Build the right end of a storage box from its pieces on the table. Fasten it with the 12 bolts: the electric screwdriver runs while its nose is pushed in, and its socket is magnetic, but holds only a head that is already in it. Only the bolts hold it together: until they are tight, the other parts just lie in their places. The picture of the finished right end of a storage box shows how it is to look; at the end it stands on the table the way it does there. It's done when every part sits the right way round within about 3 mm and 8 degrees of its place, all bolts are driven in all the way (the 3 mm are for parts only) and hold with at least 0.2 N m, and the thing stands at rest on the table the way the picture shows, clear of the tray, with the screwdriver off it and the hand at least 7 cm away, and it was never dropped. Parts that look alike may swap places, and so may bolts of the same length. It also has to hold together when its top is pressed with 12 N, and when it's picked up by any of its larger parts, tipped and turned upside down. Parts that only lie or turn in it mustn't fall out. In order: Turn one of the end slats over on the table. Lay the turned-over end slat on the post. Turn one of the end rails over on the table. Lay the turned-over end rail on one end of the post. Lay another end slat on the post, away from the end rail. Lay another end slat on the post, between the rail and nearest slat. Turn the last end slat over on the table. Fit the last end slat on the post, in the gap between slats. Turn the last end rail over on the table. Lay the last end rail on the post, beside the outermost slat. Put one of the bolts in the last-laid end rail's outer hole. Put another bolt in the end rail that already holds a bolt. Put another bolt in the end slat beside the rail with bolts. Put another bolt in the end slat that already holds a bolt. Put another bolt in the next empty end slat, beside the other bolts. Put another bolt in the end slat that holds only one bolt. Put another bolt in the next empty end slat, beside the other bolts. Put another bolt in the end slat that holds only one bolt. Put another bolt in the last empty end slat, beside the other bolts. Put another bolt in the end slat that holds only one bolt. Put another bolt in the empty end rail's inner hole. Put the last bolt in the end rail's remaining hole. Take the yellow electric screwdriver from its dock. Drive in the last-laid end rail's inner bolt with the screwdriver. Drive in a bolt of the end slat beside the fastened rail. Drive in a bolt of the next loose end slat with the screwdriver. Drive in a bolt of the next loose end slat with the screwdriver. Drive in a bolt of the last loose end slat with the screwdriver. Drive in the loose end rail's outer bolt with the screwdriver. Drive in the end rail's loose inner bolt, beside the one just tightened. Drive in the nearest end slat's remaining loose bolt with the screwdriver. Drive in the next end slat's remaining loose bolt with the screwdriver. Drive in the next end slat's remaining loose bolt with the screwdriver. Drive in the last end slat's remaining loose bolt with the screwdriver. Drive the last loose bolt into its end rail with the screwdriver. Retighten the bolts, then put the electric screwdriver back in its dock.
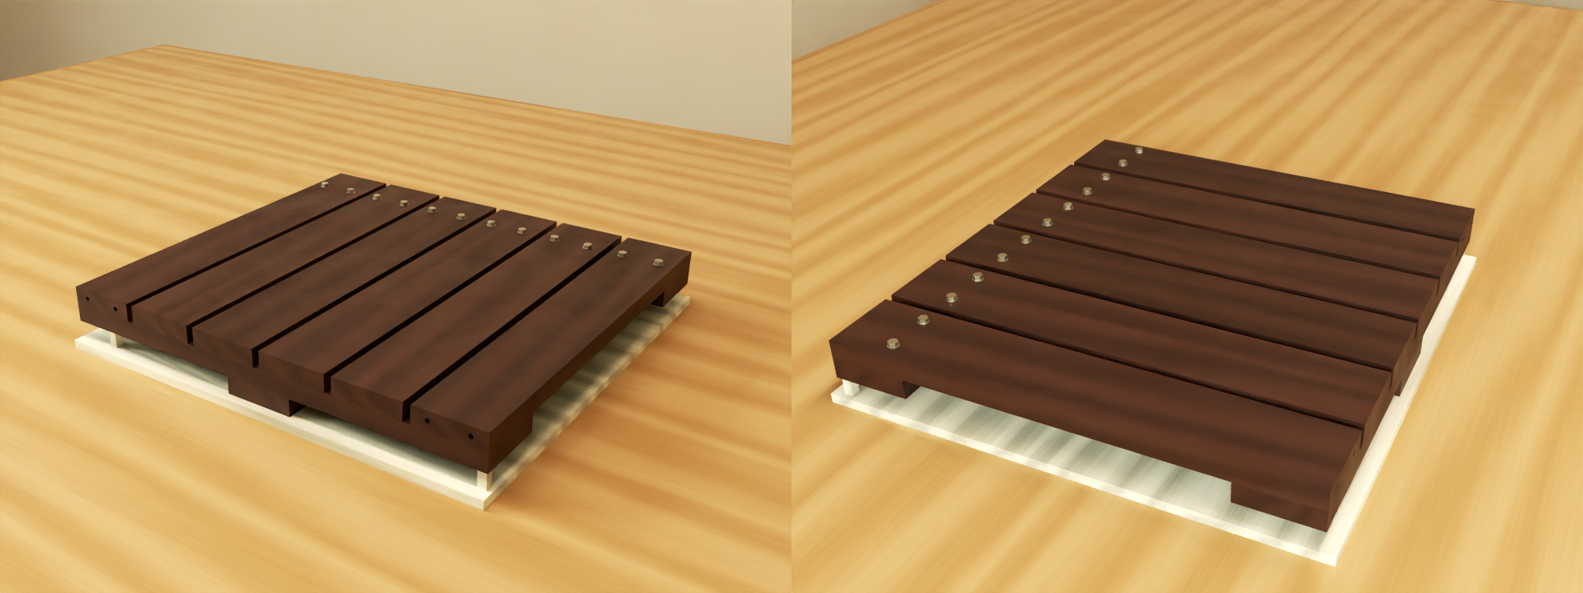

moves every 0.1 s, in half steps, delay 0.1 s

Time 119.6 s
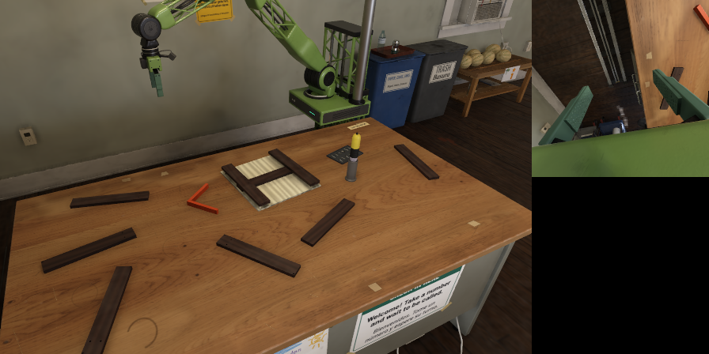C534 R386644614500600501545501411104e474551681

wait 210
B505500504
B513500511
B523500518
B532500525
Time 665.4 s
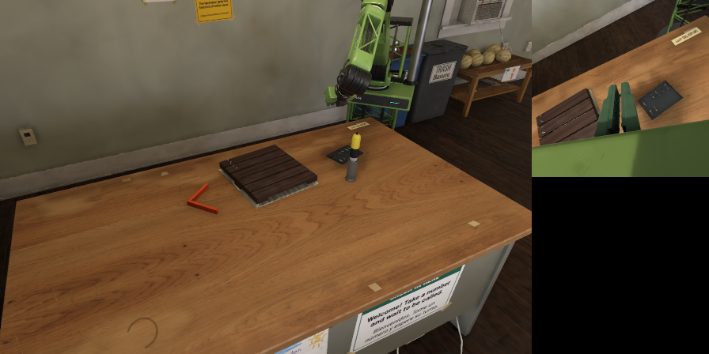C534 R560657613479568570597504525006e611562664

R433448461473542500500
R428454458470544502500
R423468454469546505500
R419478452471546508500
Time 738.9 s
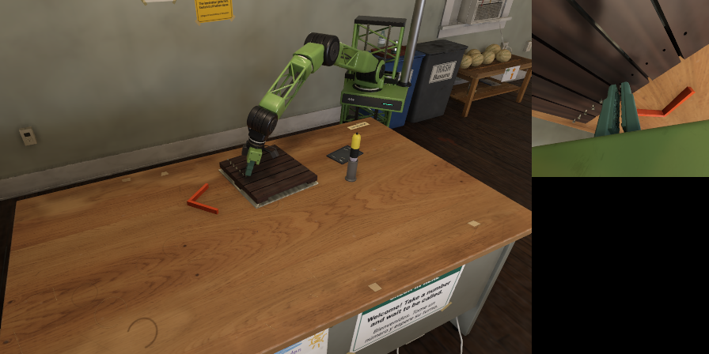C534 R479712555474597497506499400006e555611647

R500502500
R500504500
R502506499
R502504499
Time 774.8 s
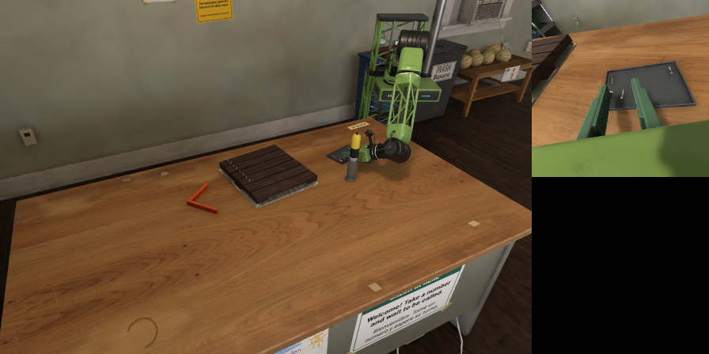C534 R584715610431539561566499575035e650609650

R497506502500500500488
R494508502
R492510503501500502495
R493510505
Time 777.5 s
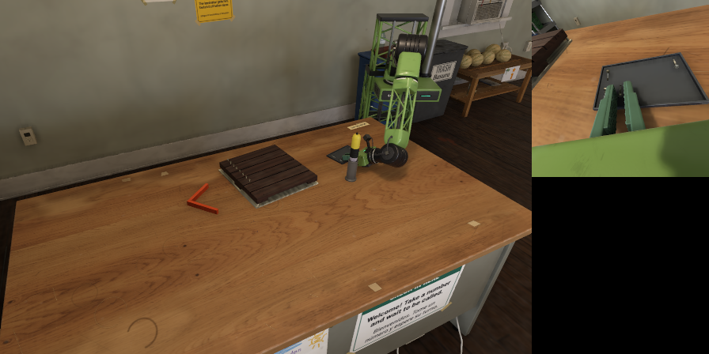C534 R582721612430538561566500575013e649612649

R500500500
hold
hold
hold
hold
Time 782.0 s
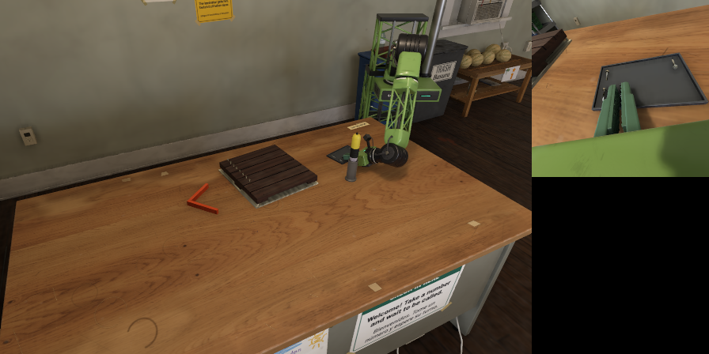C534 R583721612430538561566500575006e649612649

R500492500
R497474500
R497448500
R500428500
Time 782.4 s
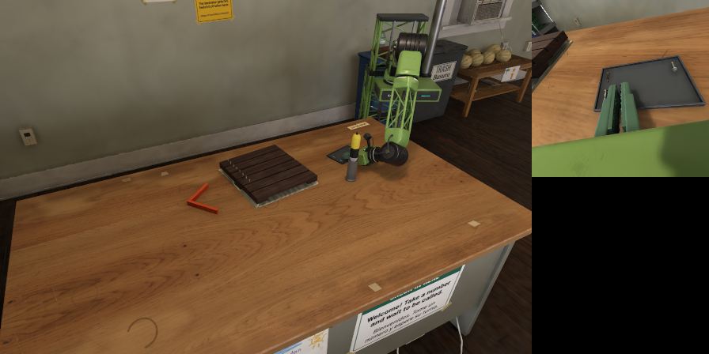C534 R582718612430538561566500575006e649610650

R502416503
R502408503
R501404502
R500404500
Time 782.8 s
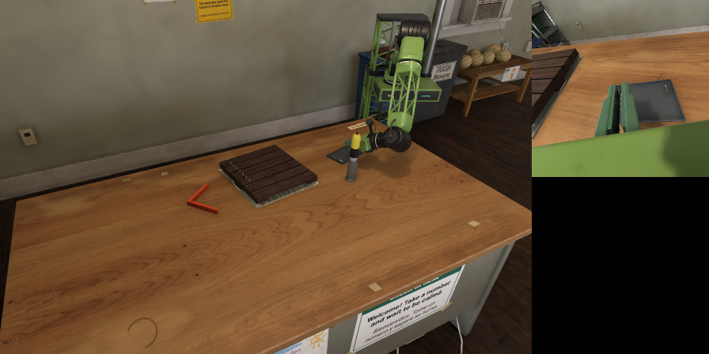C534 R583701612430539561566500575006e651598655

R498406501
R498406501
R499404498
R500406497
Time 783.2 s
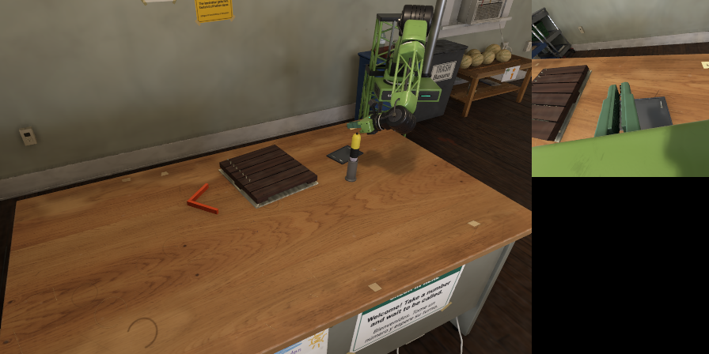C534 R582679613431539561566500575006e653585662

R500410500
R501416502
R501426502
R498448501
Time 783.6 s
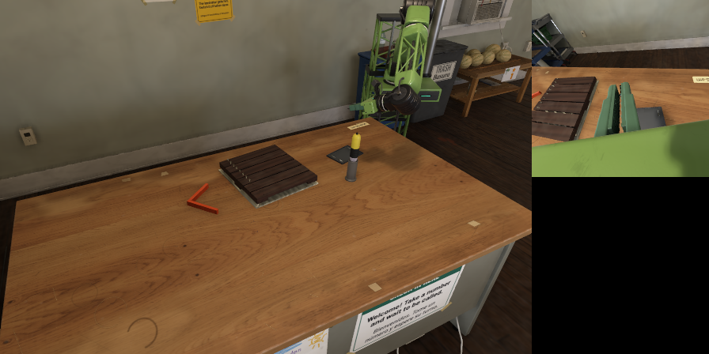C534 R583659612431539561566500575006e655575668

R498468501
hold
R500498500
hold
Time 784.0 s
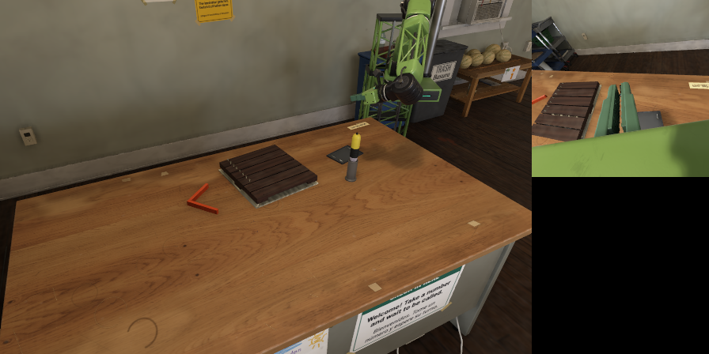C534 R583651613431539561566500575006e656571671

hold
hold
R500500500 B502496495
B508486485
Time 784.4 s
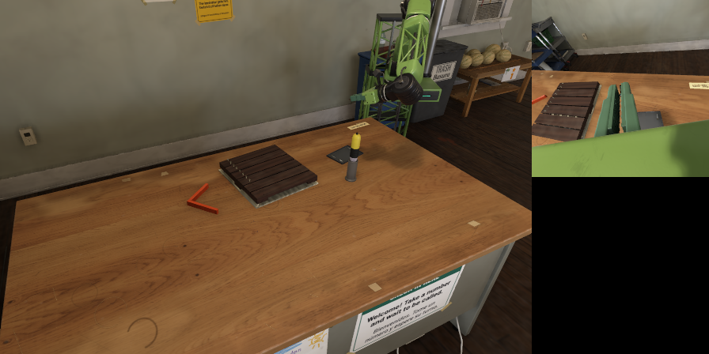C534 R582651613431538561566500575006e656571671

B514474472
R496504498500502497500 B520463460
B527455450
R499502498 B531451445
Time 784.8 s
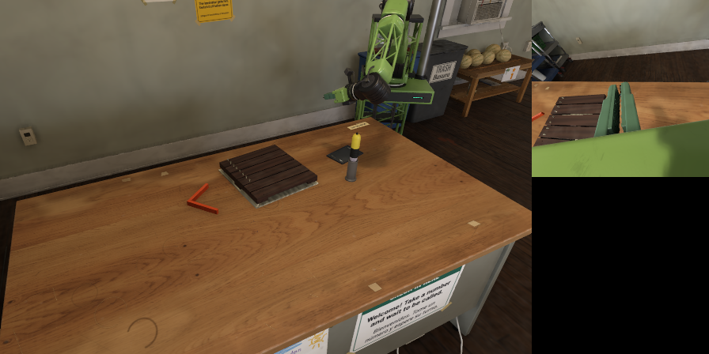C534 R550651618437539568573500568006e634572669

B534451443
B535454445
B534459450
B530467457
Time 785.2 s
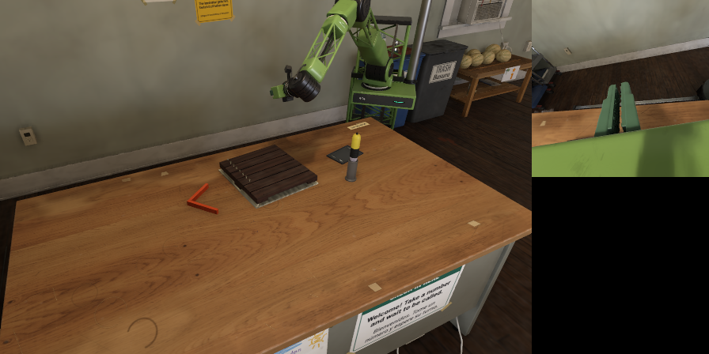C534 R496652632450539577584500554006e587572668

B522477467
B513487481
B505496493
hold
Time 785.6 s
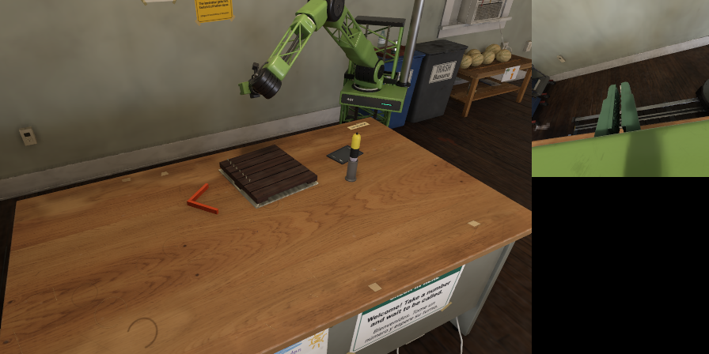C534 R471652641457539581588500547006e560572670

hold
hold
hold
hold
hold
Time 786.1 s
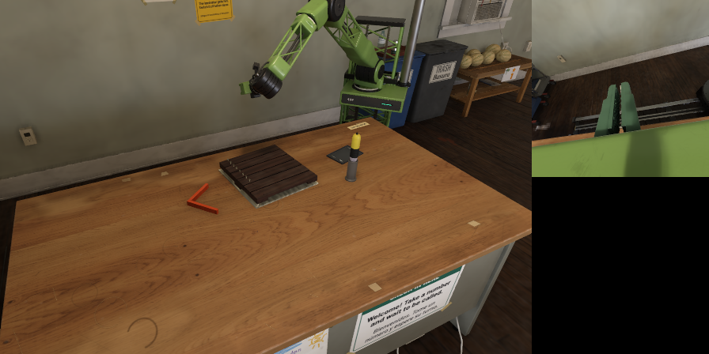C534 R472652641457539581588500547006e560572670

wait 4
R501504494497502500500
R507514478490508497500
R512528458483516493500
R518540436475524488500
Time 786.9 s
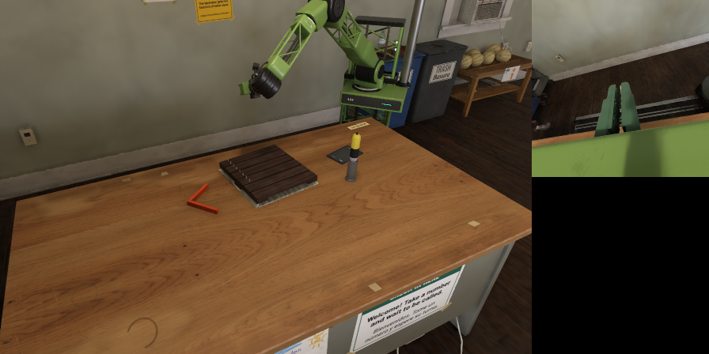C534 R472653639459542581589500545006e559573669

R523548422466530487500
R524554412460532489500
R522556406459534490500
R521556405458536493500
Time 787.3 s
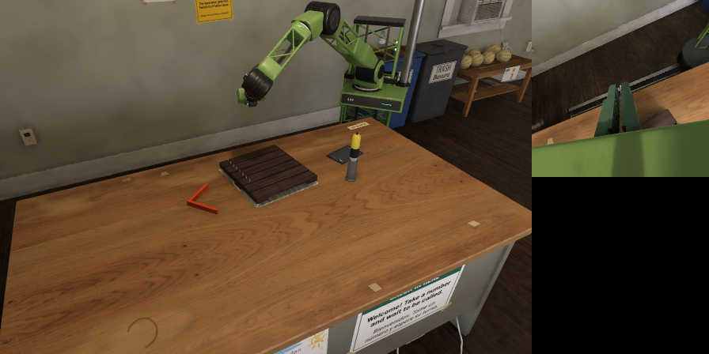C534 R477663622480563575597501525006e555585662

R521554405458536496500
R519552406457534498500
R518552404457534501500
R515554404456536504500
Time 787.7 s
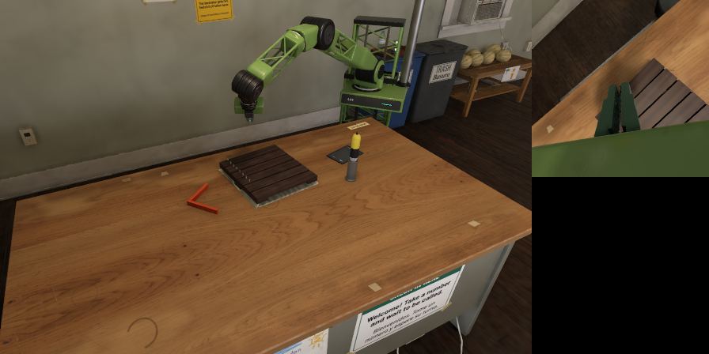C534 R481675602499584555600502499006e550598657

R514552402456536507500
R510550400456534511500
R507548399459534514500
R507548399458536517500
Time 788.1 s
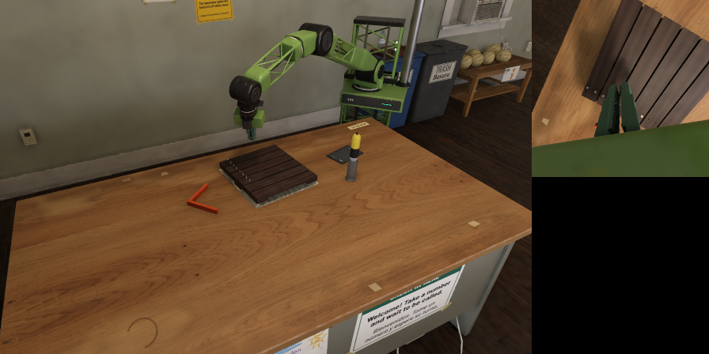C534 R484686580505597525596502472006e549603655

R504548399459536519500
R504544399461534521500
R503548404465532523500
R502550423471528521500
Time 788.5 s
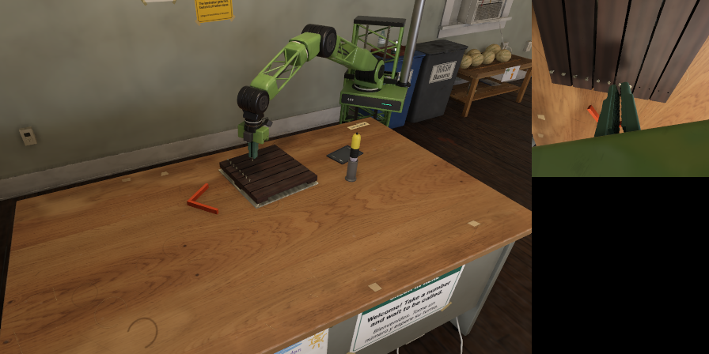C534 R485697558495600497585503447006e553604652

R500550441477520516500
R501546467488510511500
R502532489495504506500
R502514499
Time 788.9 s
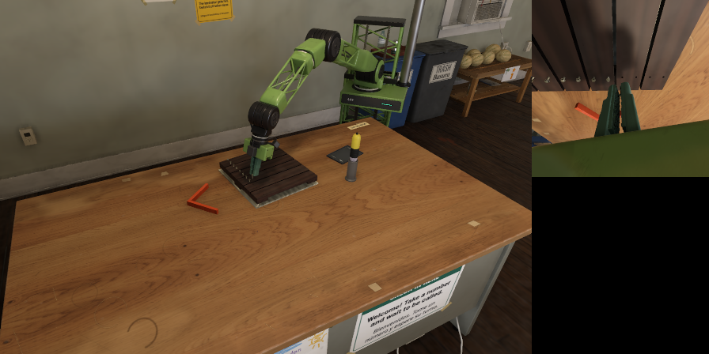C534 R486708545482597483575503434006e556607647

hold
hold
hold
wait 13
R500504500
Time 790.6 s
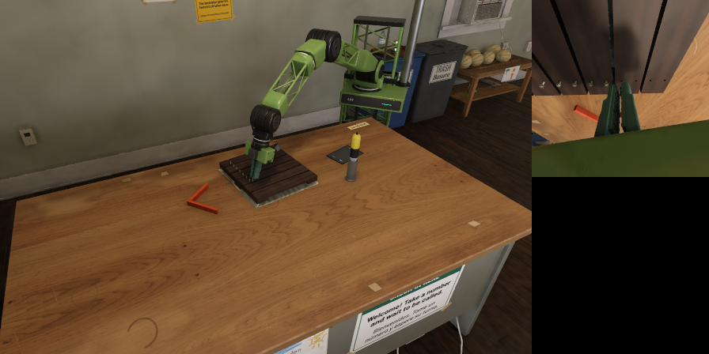C534 R486709545480596482575503434006e557607647

R500506497
R500508497
R500508500
R500508500
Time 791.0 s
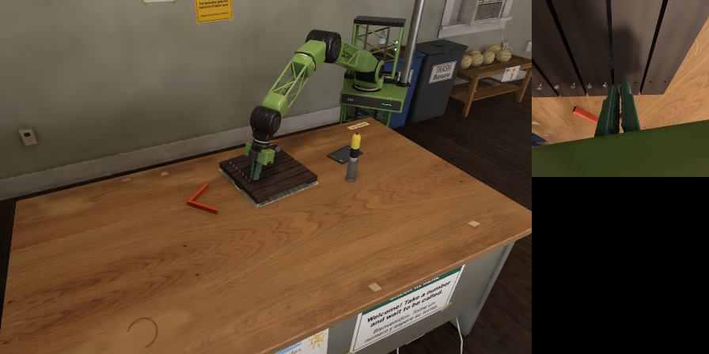C534 R486711545480596482575503434006e557608647

R500506500
R500506500
R500504500
R500504500
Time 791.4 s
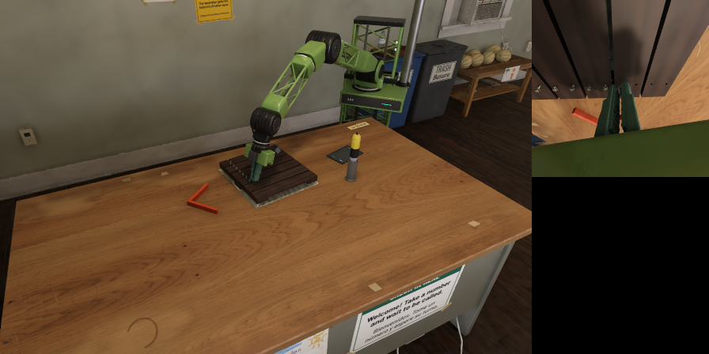C534 R486712545480596482575503434006e557609647

R500504500
R500506500
R500508500
R500512500
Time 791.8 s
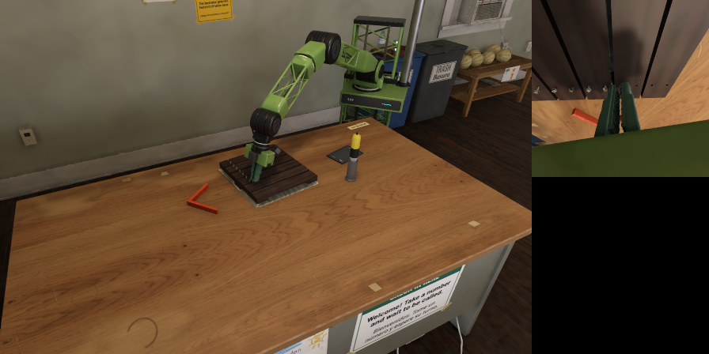C534 R486712545480596482575503434006e556609646

R500500500
hold
hold
hold
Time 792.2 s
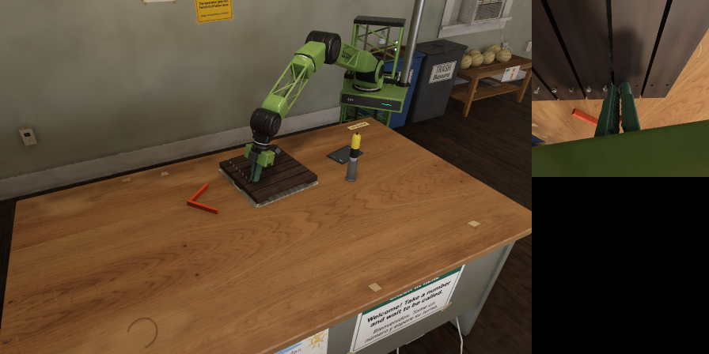C534 R486712545480596482575503434006e556609646

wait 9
R500496500
hold
hold
hold
R500502500
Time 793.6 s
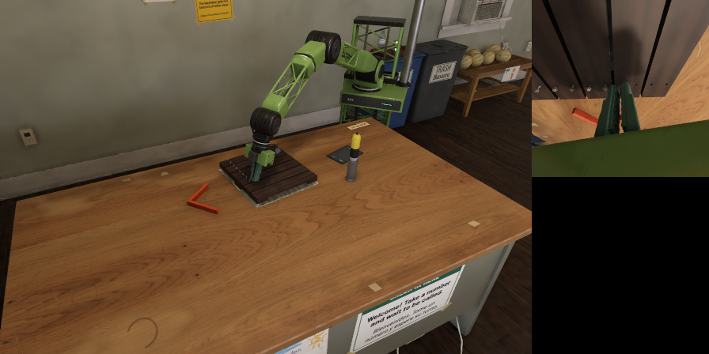C534 R486712545480596482575503434006e556609647

R500504500
R500506500
hold
R500504500
hold
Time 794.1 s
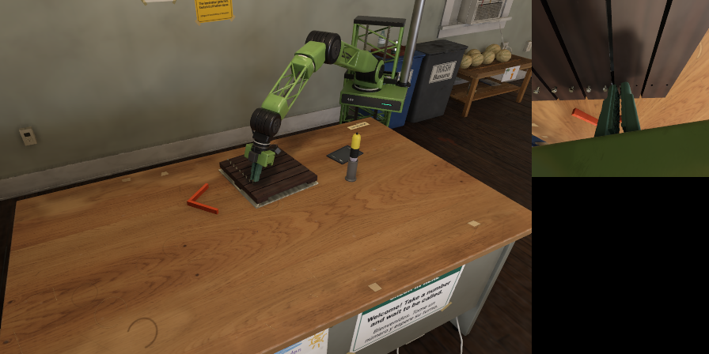C534 R486712545480596482575503434006e556609646

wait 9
R500502500
R500498500
R499496498
hold
hold
R500502500
R500504500
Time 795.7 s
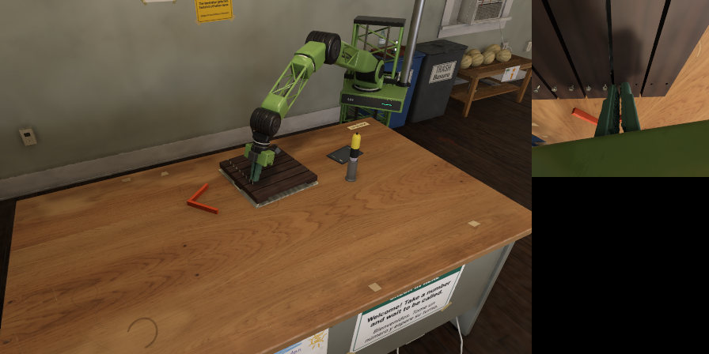C534 R486712545480596482575503434006e556609646

R500506500
R500506500
hold
hold
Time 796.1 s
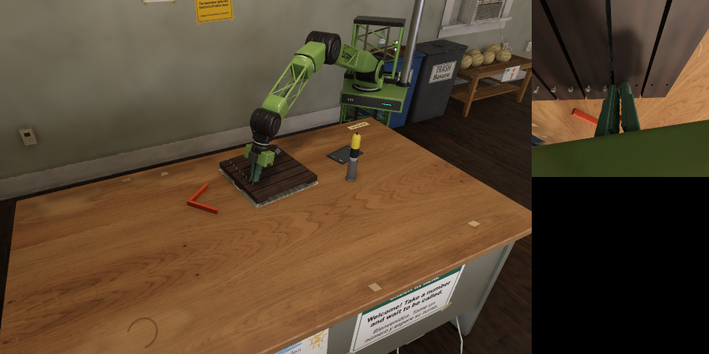C534 R486713545480596482575503434006e556609646

hold
R500500500
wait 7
R500502500
R500504500
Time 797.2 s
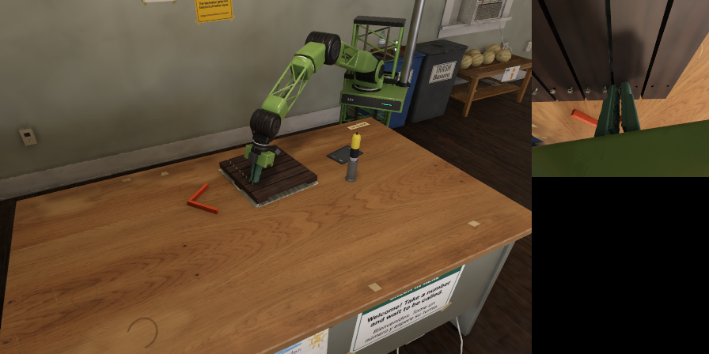C534 R486713545480596482575503434006e556610646

R500506500
R501506502
R501506502
R500506500
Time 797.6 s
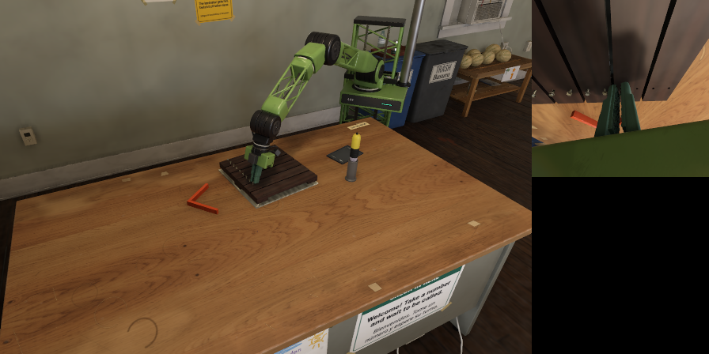C534 R486714545480596482575503434006e556610646

R500506500
R500506500
R500504500
R500506500
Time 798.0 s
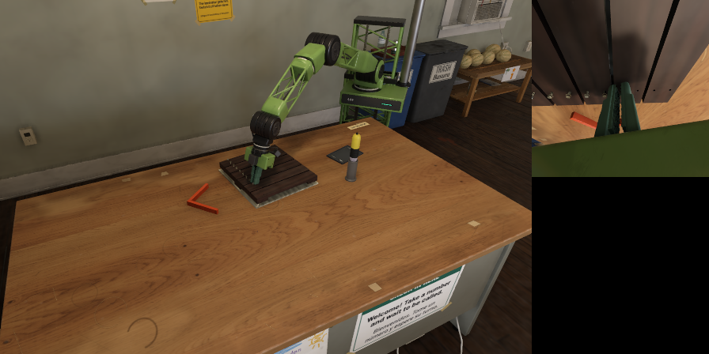C534 R486715545480596482575503434006e556610646

R500506500
R500508500
R500510500
R500500500
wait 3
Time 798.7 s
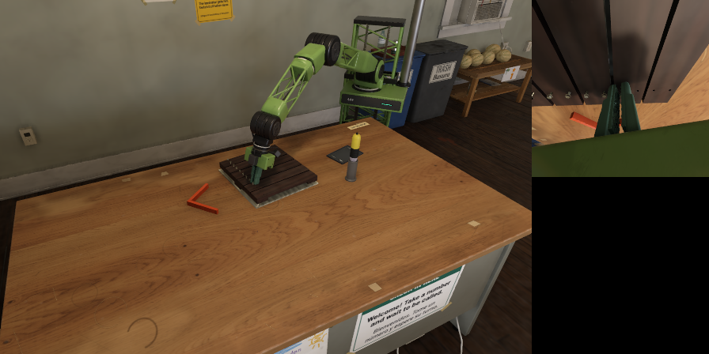C534 R486716545480596482575503434006e556611646

hold
hold
hold
hold
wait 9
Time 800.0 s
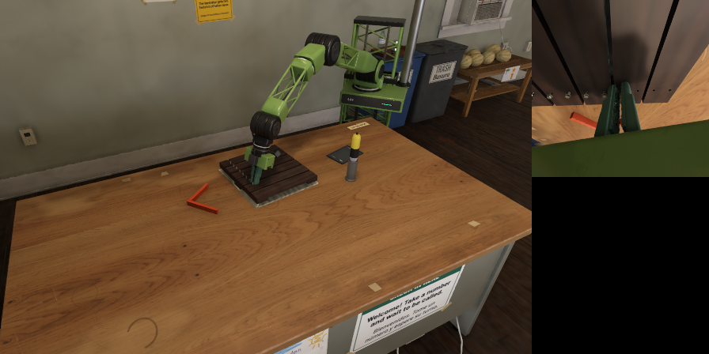C534 R486716545480596482575503434006e556611646

hold
hold
hold
hold
hold
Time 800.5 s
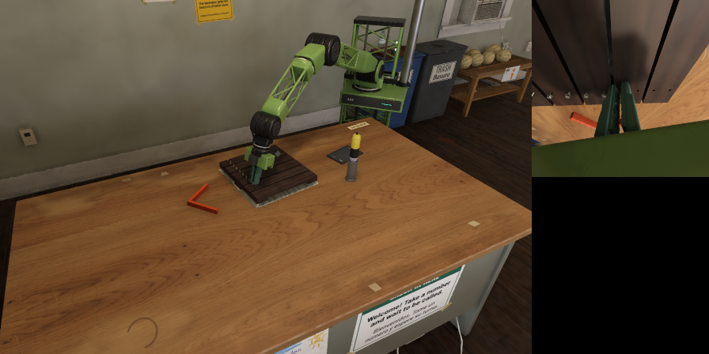C534 R486716545480596482575503434006e556611646

hold
hold
hold
hold
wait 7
